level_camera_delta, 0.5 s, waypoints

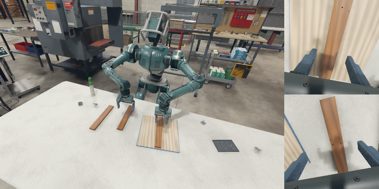R -98 703 829, 1 100 0, -97 1 25, 110. L 169 723 714, 0 100 0, -99 0 17, 64. Base. Camera 1595, 2 56 82, 100 -4 0

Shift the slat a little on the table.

R500500500 L495590504500500500500 B500500500
